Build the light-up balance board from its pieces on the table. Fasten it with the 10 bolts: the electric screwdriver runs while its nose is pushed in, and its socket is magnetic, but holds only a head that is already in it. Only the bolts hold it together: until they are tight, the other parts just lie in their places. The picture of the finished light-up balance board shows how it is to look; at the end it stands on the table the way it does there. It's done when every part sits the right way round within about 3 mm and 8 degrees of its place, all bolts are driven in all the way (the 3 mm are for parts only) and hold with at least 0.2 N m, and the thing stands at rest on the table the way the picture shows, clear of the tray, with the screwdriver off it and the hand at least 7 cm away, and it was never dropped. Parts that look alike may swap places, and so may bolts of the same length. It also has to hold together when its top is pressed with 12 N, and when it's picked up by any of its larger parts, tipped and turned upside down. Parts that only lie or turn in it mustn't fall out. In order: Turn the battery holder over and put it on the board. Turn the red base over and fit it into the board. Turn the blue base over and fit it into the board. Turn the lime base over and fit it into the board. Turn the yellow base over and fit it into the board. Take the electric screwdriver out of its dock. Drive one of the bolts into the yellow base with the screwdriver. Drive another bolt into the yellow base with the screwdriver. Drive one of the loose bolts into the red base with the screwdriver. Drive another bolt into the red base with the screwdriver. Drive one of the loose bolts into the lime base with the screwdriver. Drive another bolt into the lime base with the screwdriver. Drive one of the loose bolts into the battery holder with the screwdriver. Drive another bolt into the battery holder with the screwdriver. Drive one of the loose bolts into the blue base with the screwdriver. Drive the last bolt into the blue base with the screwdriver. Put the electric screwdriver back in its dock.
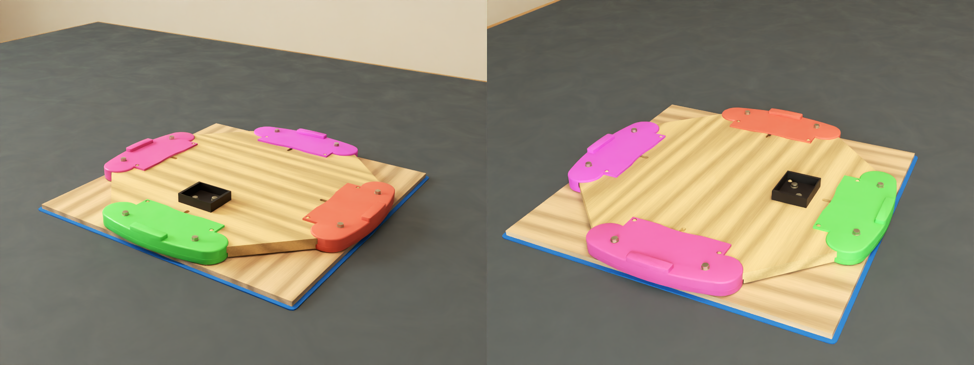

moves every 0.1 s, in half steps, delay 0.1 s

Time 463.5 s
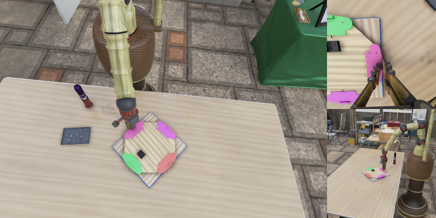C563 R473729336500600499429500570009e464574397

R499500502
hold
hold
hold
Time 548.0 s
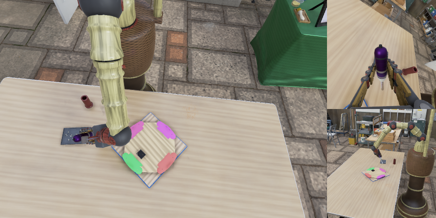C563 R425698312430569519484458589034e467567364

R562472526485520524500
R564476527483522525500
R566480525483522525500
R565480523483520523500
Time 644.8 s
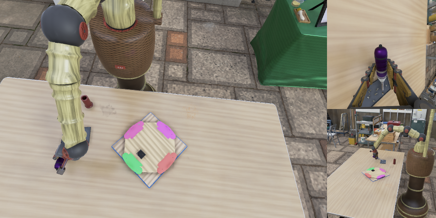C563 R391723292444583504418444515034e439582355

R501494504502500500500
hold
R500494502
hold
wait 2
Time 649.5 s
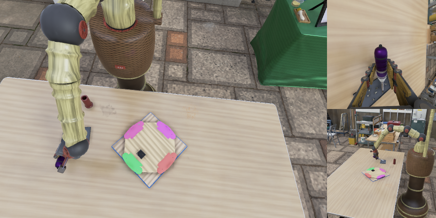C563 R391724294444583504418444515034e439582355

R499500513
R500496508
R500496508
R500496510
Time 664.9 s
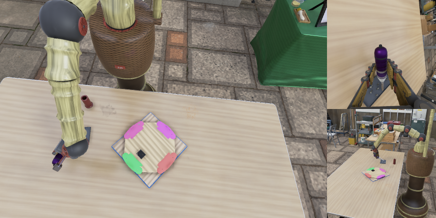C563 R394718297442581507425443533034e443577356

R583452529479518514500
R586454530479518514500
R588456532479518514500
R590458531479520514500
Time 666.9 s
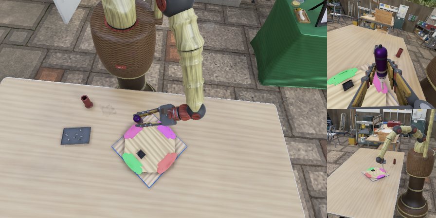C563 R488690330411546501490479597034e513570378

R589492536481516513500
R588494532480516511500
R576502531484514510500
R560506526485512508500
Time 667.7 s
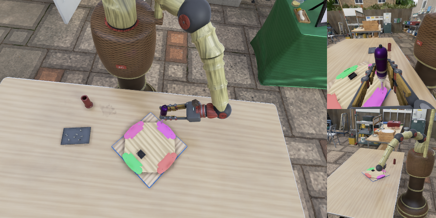C563 R516693341407535508508499600034e531588385

R499502502
hold
hold
hold
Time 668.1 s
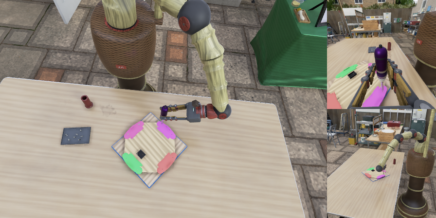C563 R516694341407535508508499600034e532590385

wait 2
R497496503498500500500
hold
R499496502
hold
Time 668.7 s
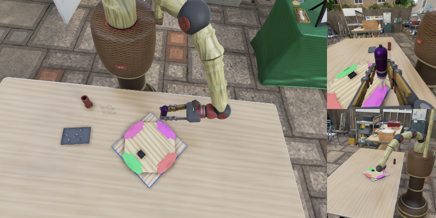C563 R516694341407535508508500600034e532590385

hold
hold
hold
hold
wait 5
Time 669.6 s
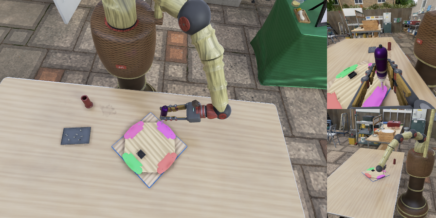C563 R516694341407535508508500600034e532590385

hold
hold
hold
hold
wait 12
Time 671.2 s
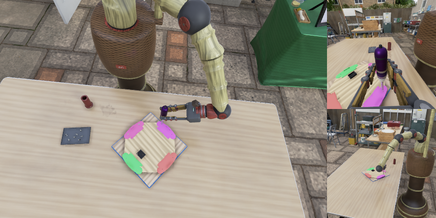C563 R516694341407535508508500600034e532590385

hold
hold
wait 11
R497500503
R497506503
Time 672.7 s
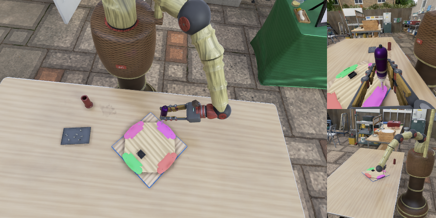C563 R516694341407535508508500600034e532590385

R497508503
R499506504
R499504504
R499502504
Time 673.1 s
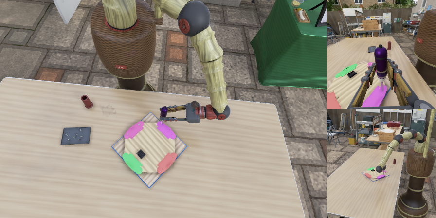C563 R516697341407535508508500600034e532592385

R498500500
R498500500
R499498502
R501498506
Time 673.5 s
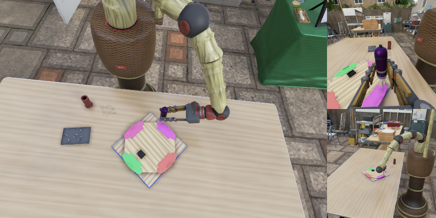C563 R516698341407535508508500600034e532593385

R500498506
R495496505
R493494504501500498500
R496494501
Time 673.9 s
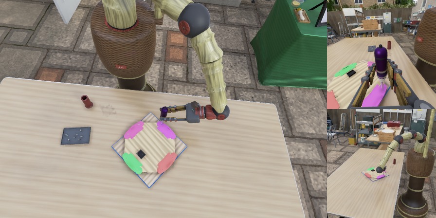C563 R516698342407535508508500600034e532593385

R500496500
hold
hold
hold
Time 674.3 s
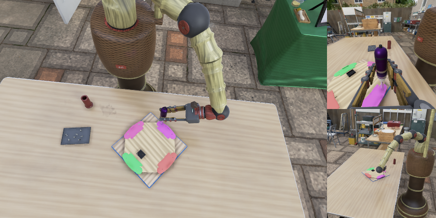C563 R516698341407536508508499600034e532593385

hold
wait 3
R499496502
R499498502
R499500502
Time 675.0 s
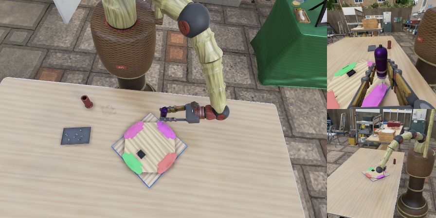C563 R516698341407536508508500600034e532593385

R499502502
R499504502
R499506502
hold
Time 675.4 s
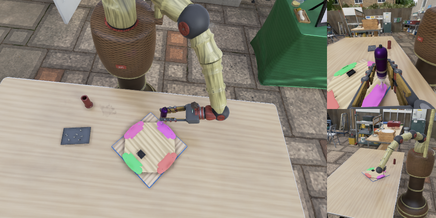C563 R516699341407535508508500600034e532595384

hold
R497502503
hold
hold
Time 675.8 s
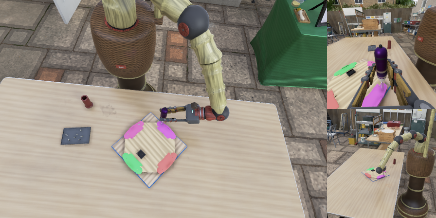C563 R516700341407535508508499600034e532595384

R497504505
hold
R497502503
R497502503
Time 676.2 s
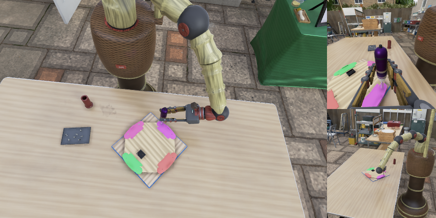C563 R516700341407535508508500600034e532595384

hold
hold
hold
R497502503
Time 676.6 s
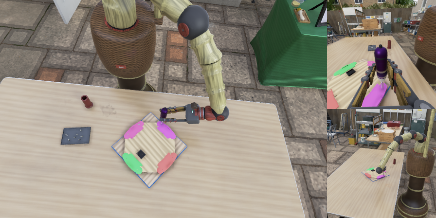C563 R516700341407535508508499600034e532595384

hold
hold
R497502503
hold
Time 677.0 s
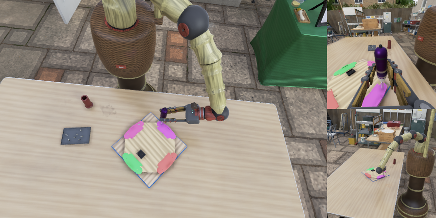C563 R516700341407535508508499600034e532595384

hold
R497504503
hold
hold
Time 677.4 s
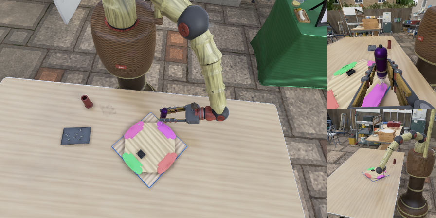C563 R516700341407535508508499600034e532596384

hold
hold
R497502505
hold
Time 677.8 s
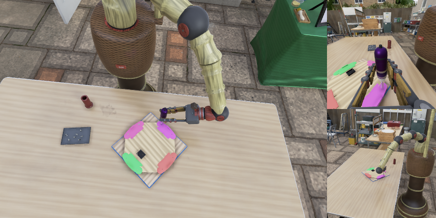C563 R516700341407535508508499600034e532596384

hold
R497502503
hold
hold
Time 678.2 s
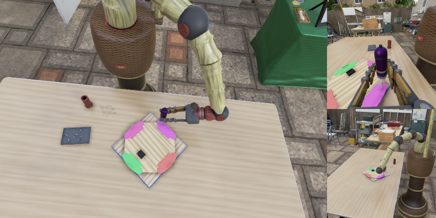C563 R516700341407535508508499600034e532596384

hold
hold
R497504505
hold
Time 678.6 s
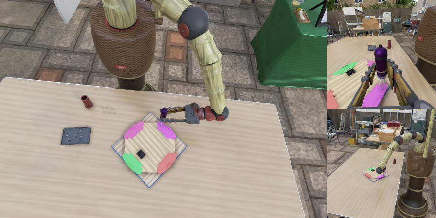C563 R516701341407535508508499600034e532596384

R497502503
hold
hold
hold
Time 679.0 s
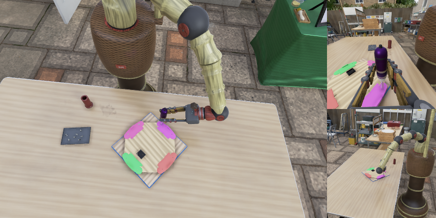C563 R516701341407535507507499600034e532596385

R497504503
hold
hold
hold
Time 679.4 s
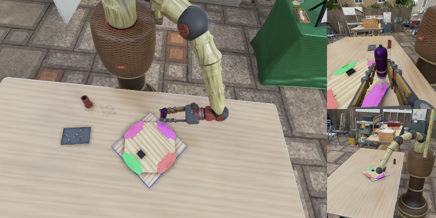C563 R516701341407535508508499600034e532596384

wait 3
R497498503
R497496503
R497492503
R497488505
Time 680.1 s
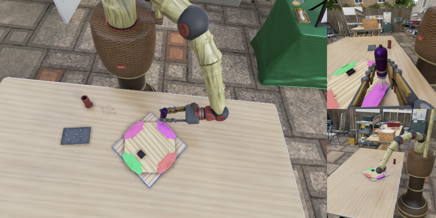C563 R516700341407535508508499600034e532596384

R497482505
R497476505
R497470505
R497472503
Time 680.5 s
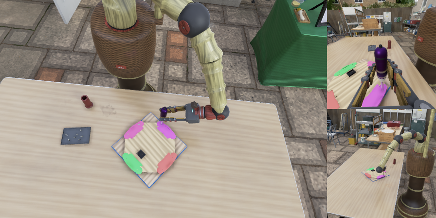C563 R516697341407536508508499600034e532591385

R499476502
R500482500
R500488500
hold
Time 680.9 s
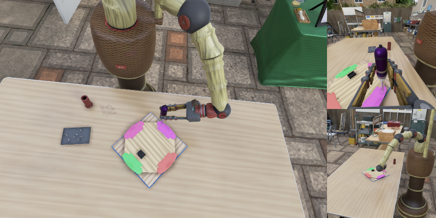C563 R516694341407536508508499600034e532589385

hold
hold
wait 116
R495496503500502500500
R490496500500506500500
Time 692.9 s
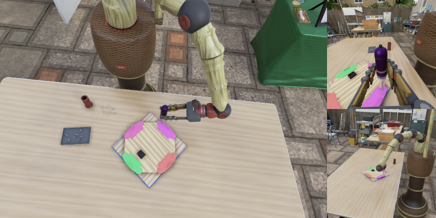C563 R516694341407536508508499600034e531589385

R479496499501512498500
R470494495503518495500
R459494494504526493500
R452492491506532492500
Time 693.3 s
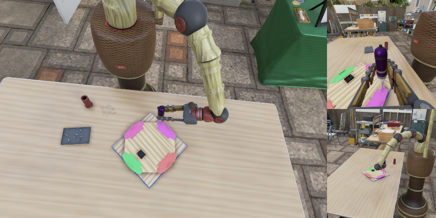C563 R510694340410539521521497598034e526589380

R449492492508536492500
R449492492506536490500
R450494496504536493500
R450496498504536493500
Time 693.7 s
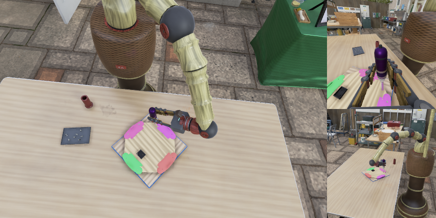C563 R501693338420542542543491590034e517589372

R451498500506536492500
R450496498504536493500
R450496498504536493500
R451494500504538493500
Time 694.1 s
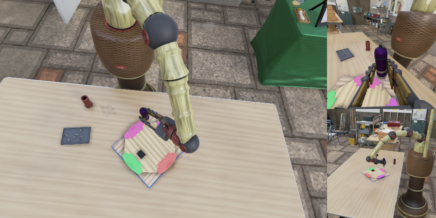C563 R491694337436544563564485575034e504590364

R451496504502538493500
R450496504502538493500
R452496506502536493500
R454498505502536493500
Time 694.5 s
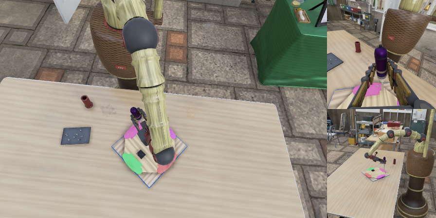C563 R479694338462545581583479551034e485590357

R456498505503538495500
R456496505503538495500
R456496507503538495500
R459496508503536495500
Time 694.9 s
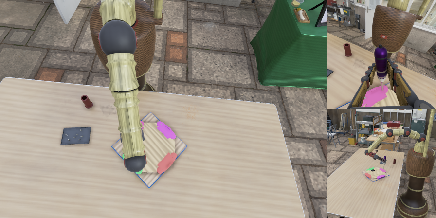C563 R471694338488545589593474526034e469590353

R461496510503536495500
R461494508501538496500
R461496508501538496500
R461498510503538495500
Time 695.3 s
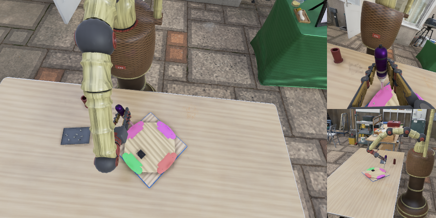C563 R464694339511544589596472502034e458590353

R464498511503538497500
R465496509503538497500
R465494507501536498500
R465496507501536498500
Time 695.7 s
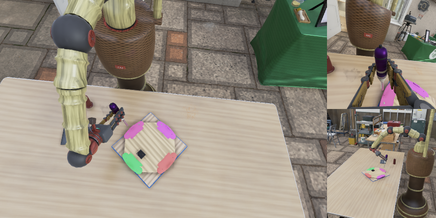C563 R456694341536541584592469475034e443589354

R467496508503538497500
R469496508503538497500
R470496505503538497500
R470494503504538499500
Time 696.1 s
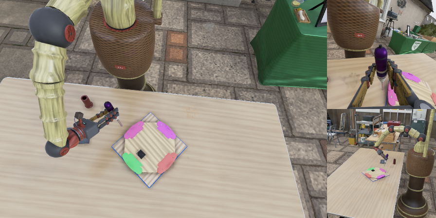C563 R449694342558539571581469451034e429587358

R472496505504538499500
R472494505504538499500
R474494502503538497500
R475494500503538497500
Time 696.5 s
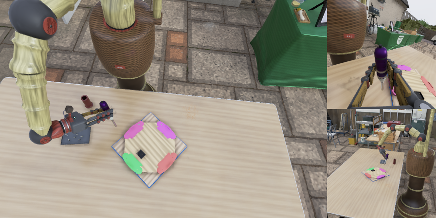C563 R443694342577536553563470429034e416585363

R477494499504538499500
R475494500504538499500
R475496498504538499500
R477496498506536499500
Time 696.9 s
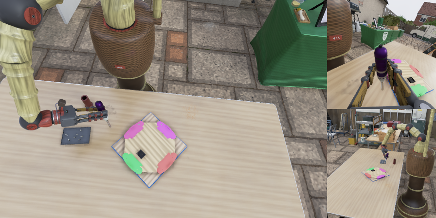C563 R438694342589534531541471413034e405582369

R477494498506536499500
R476496496506538499500
R477498498506538499500
R476496496506536499500
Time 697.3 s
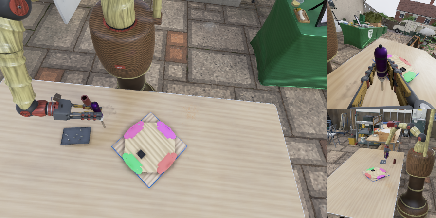C563 R432694341595531503511475404034e395579378

R476496494506536499500
R476496494506538499500
R476496494506538499500
R474496496506536499500
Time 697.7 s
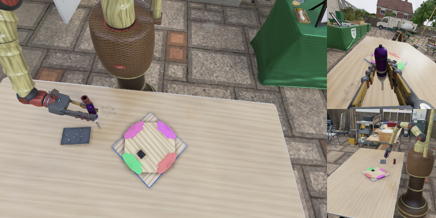C563 R427694339593531482488479403034e390577383

R474496494506536499500
R471496493506538499500
R471496491508538498500
R471494491507538496500e482490517
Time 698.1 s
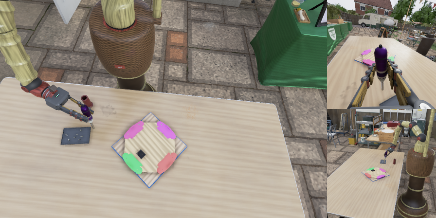C563 R420694337584531456458485410034e385573391

R470496489507536496500
R468498489508536498500
R469500491507538496500
R467496490505538497500
